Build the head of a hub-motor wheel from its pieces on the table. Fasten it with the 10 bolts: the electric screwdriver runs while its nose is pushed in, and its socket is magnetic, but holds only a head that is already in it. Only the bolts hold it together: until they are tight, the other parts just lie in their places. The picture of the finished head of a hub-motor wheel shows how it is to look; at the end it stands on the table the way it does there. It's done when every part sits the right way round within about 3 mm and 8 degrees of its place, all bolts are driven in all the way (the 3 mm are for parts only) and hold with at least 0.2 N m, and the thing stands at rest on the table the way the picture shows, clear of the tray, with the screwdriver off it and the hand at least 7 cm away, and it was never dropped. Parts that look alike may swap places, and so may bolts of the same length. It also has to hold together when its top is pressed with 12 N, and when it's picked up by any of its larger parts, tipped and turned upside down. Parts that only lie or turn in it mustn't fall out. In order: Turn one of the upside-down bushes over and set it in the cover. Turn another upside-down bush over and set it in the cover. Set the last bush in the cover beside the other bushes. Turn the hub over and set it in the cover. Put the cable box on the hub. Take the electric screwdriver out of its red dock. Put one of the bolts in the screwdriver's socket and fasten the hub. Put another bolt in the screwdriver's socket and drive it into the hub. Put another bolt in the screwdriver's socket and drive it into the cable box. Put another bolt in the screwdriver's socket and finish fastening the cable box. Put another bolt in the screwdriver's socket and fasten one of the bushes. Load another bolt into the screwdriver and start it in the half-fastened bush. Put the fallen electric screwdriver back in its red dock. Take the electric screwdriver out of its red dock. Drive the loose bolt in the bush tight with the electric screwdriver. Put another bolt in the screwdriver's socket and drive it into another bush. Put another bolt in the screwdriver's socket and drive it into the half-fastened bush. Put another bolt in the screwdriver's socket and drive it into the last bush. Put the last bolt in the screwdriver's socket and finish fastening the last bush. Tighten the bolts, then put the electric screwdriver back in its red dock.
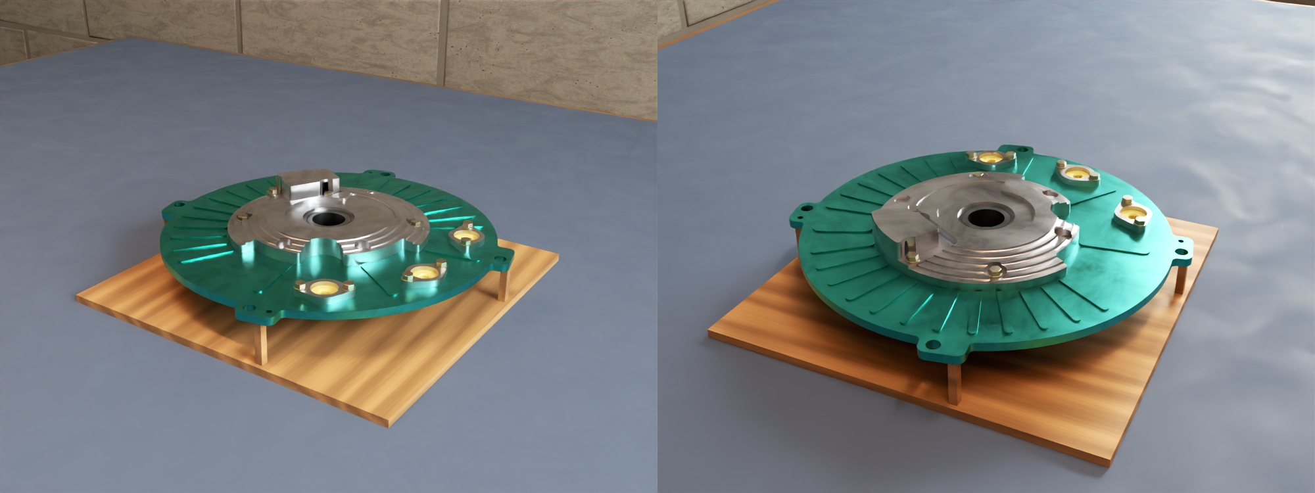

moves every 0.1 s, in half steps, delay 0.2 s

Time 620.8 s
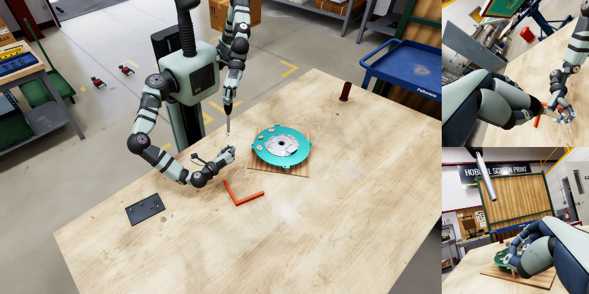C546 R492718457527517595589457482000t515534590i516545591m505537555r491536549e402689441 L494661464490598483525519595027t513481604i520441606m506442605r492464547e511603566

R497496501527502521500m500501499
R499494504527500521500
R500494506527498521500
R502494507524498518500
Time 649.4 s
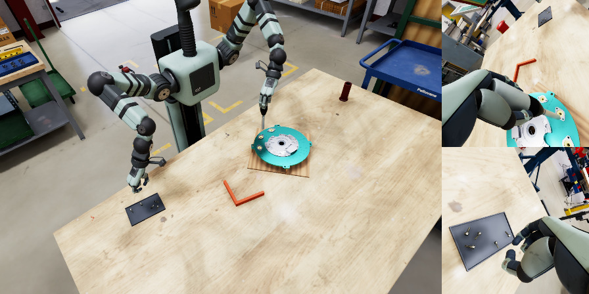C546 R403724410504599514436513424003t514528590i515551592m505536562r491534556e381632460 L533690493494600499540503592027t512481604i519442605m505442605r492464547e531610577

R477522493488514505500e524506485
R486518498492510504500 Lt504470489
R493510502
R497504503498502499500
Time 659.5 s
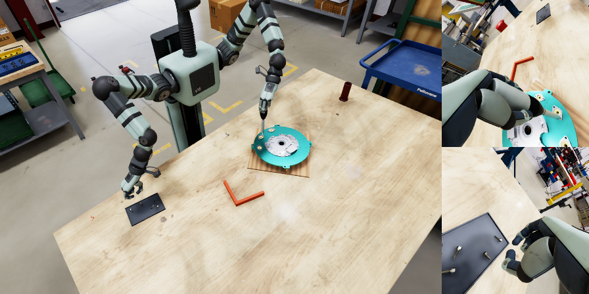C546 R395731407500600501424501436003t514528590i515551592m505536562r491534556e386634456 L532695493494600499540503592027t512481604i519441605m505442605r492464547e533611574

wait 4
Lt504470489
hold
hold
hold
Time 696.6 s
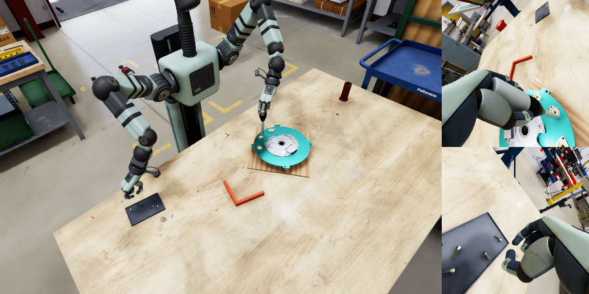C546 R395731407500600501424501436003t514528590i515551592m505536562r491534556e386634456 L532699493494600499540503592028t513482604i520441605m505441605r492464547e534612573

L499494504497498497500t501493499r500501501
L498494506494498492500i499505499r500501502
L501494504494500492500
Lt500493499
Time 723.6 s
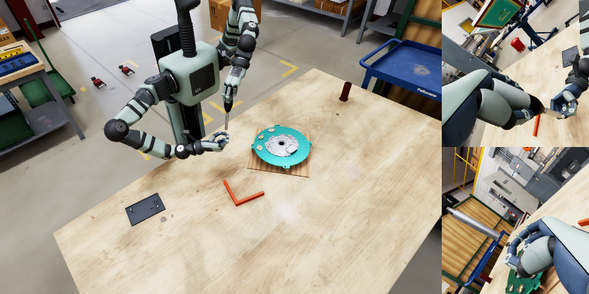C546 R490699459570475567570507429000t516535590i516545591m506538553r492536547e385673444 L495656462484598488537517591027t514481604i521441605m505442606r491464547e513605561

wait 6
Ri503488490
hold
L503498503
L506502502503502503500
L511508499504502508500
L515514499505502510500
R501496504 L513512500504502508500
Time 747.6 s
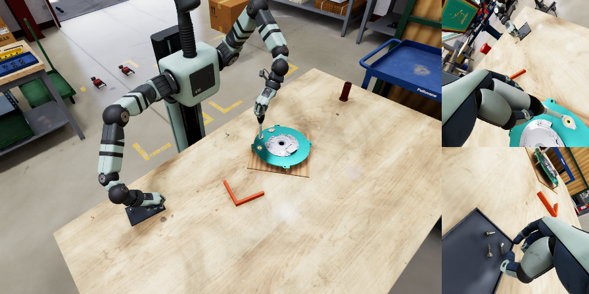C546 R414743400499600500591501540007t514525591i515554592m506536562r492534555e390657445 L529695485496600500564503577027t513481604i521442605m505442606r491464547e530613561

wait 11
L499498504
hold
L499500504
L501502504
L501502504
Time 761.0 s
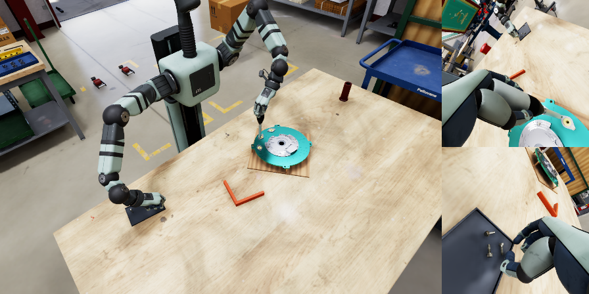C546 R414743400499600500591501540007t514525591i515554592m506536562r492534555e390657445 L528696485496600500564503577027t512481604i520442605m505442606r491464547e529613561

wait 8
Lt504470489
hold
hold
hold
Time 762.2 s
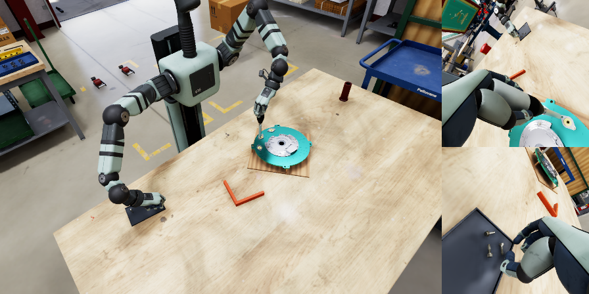C546 R414743400499600500591501540007t514525591i515554592m506536562r492534555e390657445 L528695485496600500564503577027t513481604i520442605m505442606r491464547e529613561

Lt503470489
hold
hold
hold
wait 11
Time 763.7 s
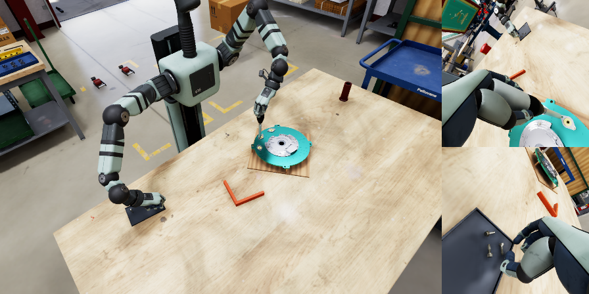C546 R414743400499600500591501540007t514525591i515554592m506536562r492534555e390657445 L528695485496600500564503577027t513481604i520442605m505442606r491464547e529613561

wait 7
L501498503
L501500503
L499500504
L499500504
hold
L501500504
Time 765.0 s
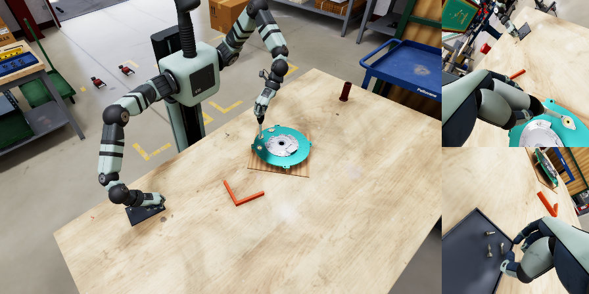C546 R414743400499600500591501540007t514525591i515554592m506536562r492534555e390657445 L528696485496600500564503577027t513481604i520442605m505442606r491464547e529613561

hold
hold
hold
hold
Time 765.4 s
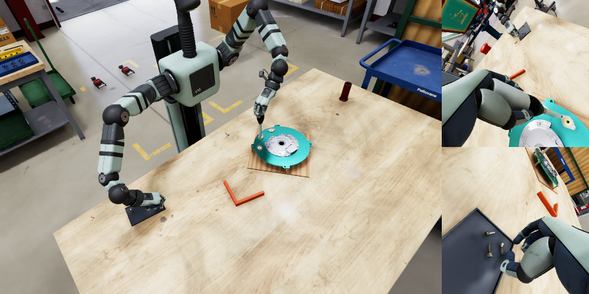C546 R414743400499600500591501540007t514525591i515554592m506536562r492534555e390657445 L528696485496600499564503577027t513481604i520442605m505442606r491464547e529613561

hold
L499498502
L499496502
L499494502
L499492502
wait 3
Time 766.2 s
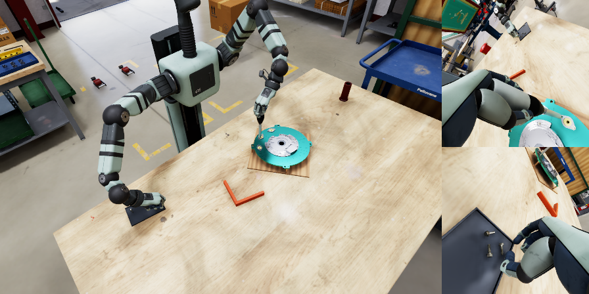C546 R414743400499600500591501540007t514525591i515554592m506536562r492534555e390657445 L528696485496600500564503577027t513481604i520442605m505442606r491464547e529613561

hold
hold
hold
hold
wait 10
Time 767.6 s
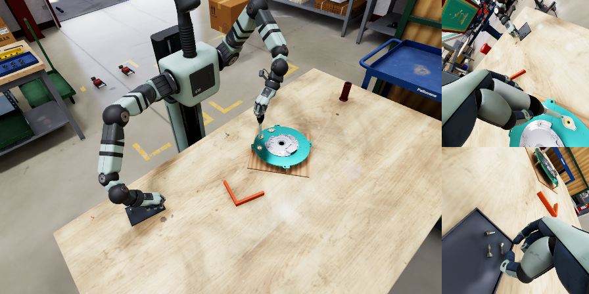C546 R414743400499600500591501540007t514525591i515554592m506536562r492534555e390657445 L528695485496600500564503577027t513481604i520442605m505442606r491464547e529613561

hold
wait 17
L501498504
hold
hold
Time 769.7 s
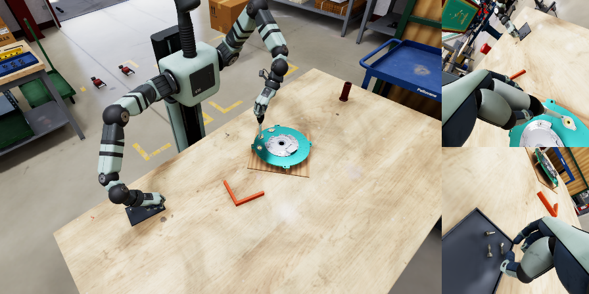C546 R414743400499600500591501540007t514525591i515554592m506536562r492534555e390657445 L528695485496600500564503577027t513481604i520442605m505442606r491464547e529613561

L498498506
L498502506
L501502504
L501502503
Lt502470489
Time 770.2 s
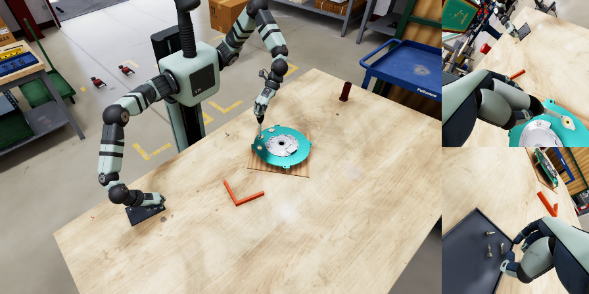C546 R414743400499600500591501540007t514525591i515554592m506536562r492534555e390657445 L528696486496600500564503577027t513481604i520442605m505442606r491464547e529613561

hold
hold
hold
Lt503470489
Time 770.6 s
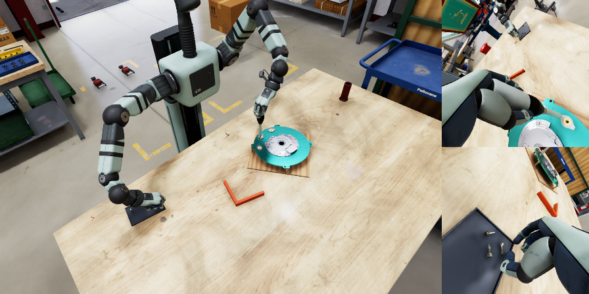C546 R414743400499600500591501540007t514525591i515554592m506536562r492534555e390657445 L529696486496600500564503577027t512481604i520442605m505442606r491464547e530613561

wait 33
L499498504t503474492i498514496m501512496
L499502504t502479494i498512497m501510497
L499506502t502482495i498510497m501508497
L501510503t502485497i498509498m500507498
L501510504t502486497i498508498m500506498
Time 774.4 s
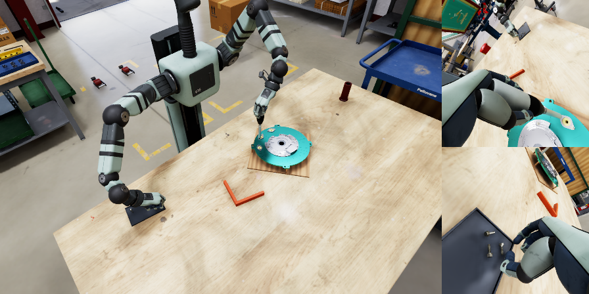C546 R414743400499600500591501540007t514525591i515554592m506536562r492534555e390657445 L528697486496600500564503577027t513482605i520441605m506442606r491464547e530613561

L499508504t501487497i499507498m500505498
L501510504t501488497
Lt501489498i499506499
hold
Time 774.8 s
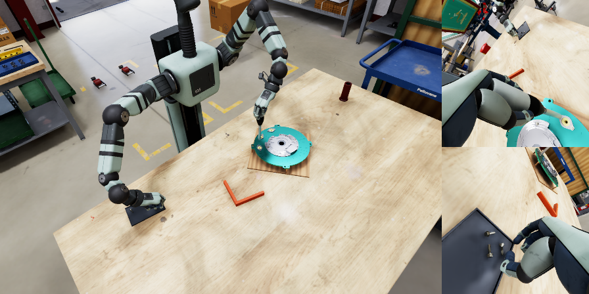C546 R414743400499600500591501540007t514525591i515554592m506536562r492534555e390657445 L528699485496600499564503577028t513482604i520441605m506442606r491464547e530614560

Lm500504499
Lt501490498
Lt500490498
hold
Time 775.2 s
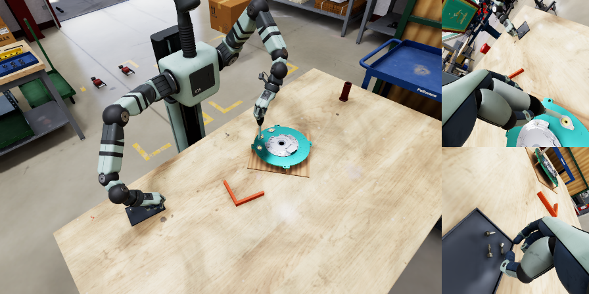C546 R414743400499600500591501540007t514525591i515554592m506536562r492534555e390657445 L528699485496600499564503577028t513482604i520441605m506441606r491464547e530614560

L501506504t500492499i499504499m500503499
Lt500497500i500502500m500501500
Lt500501500i500499500m500499500
hold
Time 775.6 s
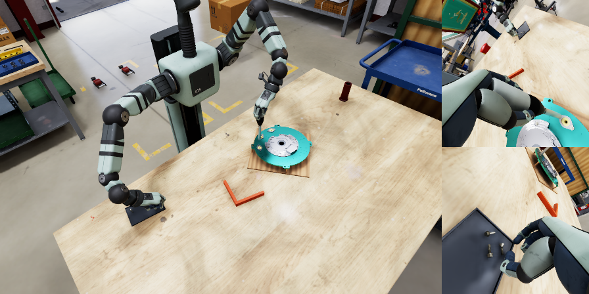C546 R414743400499600500591501540007t514525591i515554592m506536562r492534555e390657445 L528699485496600499564503577029t514483605i520441605m505441606r491464547e530614560

Lt499501500i500499500m500499500
Li500499500m500499500
Lt500503500i500497500m500497500
Lm500496500
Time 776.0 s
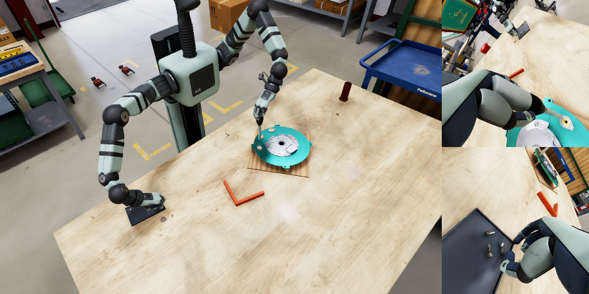C546 R414743400499600500591501540007t514525591i515554592m506536562r492534555e390657445 L528699485496600499564503577033t514484605i520438606m505440606r491464547e530614560

Lt500501500i500498500
Lm500497500r500501503
L499500504501502498500t499499500r500502505
L501504504503502499500m500500499r500502506
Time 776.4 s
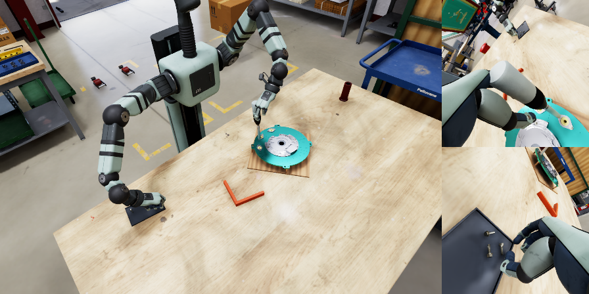C546 R414743400499600500591501541007t514525591i515554592m506536562r492534555e390657445 L528700486496600500564503577038t514486605i520436606m505436606r492464547e530614559

L501504504504500499500t498498500i500503500m500503500r500501506
L501504504t499494500i500506500m500506500
Li500504500
Lt500495500i500500499m500506500
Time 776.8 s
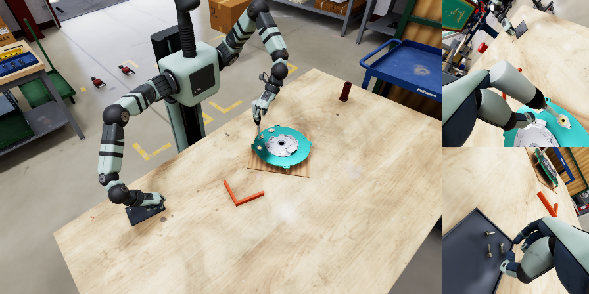C546 R414743400499600500591501540007t514525591i515554592m506536562r492534555e390657445 L529700486496600502565501576035t513485605i520436606m505437606r492466554e530614559

Lt500495500m500506500
Lt500495500m500506500
Lt500495499i500499500m500506499
Lt500495500m500506500
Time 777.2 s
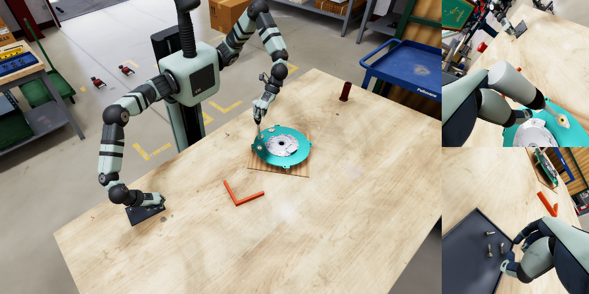C546 R414743400499600500591501540007t514525591i515554592m506536562r492534555e390657445 L529701486496600502564501576024t513478605i520438605m505445606r492466555e530615559

Lt500495500m500506500
Lt500501500m500505500
Lm500506499
Lt500499499i500499500
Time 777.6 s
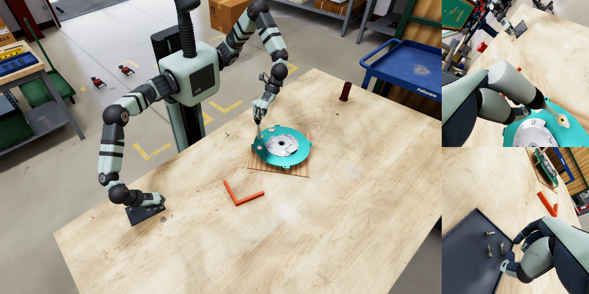C546 R414743400499600500591501541007t514525591i515554592m506536562r492534555e390657445 L529701486497600502564501576017t513475605i520437605m505453606r492466555e530614559

Lt501489497i500503499m500503498r500500499
Lt502479493i499509499m499506496r500500498
Lt504470487i499514497m499510493r500500497
L499500504t504474487i499515496m499509494
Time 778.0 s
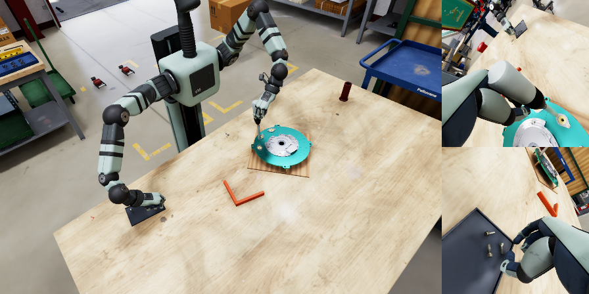C546 R414743400499600500591501540007t514525591i515554592m506536562r492534555e390657445 L529701486497600502564501576008t512469603i520439605m505458603r492466554e530614559

L497502503t504479489i499516495m500508495r500500498
L496504505t502488493i499508498m500506497r500500498
L499504504t501491496m500504499r500500498
L501506504i499507498m500504499r500500498
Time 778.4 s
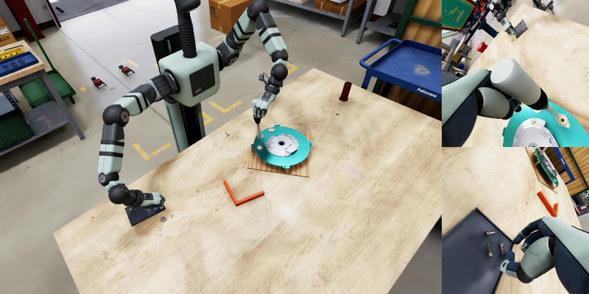C546 R414743400499600500591501540007t514525591i515554592m506536562r492534555e390657445 L528701486497600502564501576000t515452596i519448603m504465599r492466552e530615558

Lt501490494i499509497m499505498r500500498
L501504504t502490494r500499498
Lt502490494m499505498r500499498
L499504504t501489494i498510497
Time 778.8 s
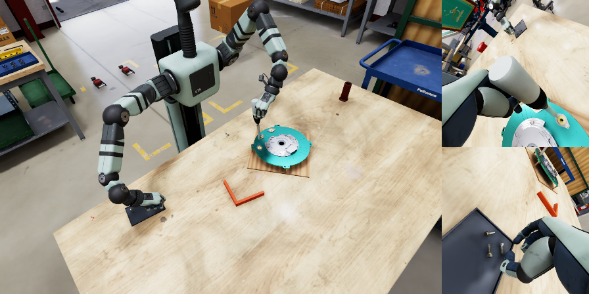C546 R414743400499600500591501540007t514525591i515554592m506536562r492534555e390657445 L528702486497600502564501576000t515451597i520447603m504467599r492466549e530615558

L499504502r500499499
L501504503m499505497r500499499
L501502503t501488493i499511497m499504497
L499502504
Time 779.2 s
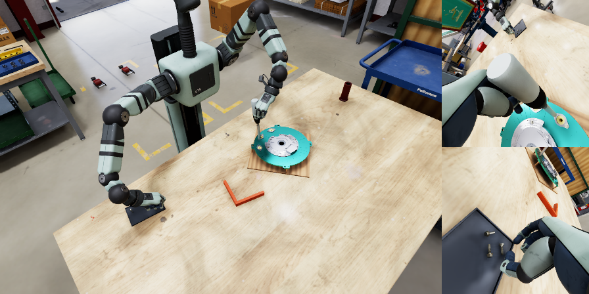C546 R414743400499600500591501540007t514525591i515554592m506536562r492534555e390657445 L528703486497600502564501576000t515451598i519447604m504467600r492465548e530615558

L499504504i499512496m499506497
Lt501487492
L501504503
hold
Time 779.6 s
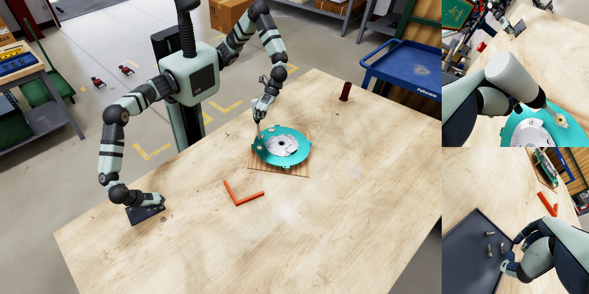C546 R414743400499600500591501540007t514525591i515554592m506536562r492534555e390657445 L528704486497600502565501576000t515451598i520448604m504468600r492464547e531615557

L501504504i498512496m499505497
hold
L499504504m499505497
L499504502
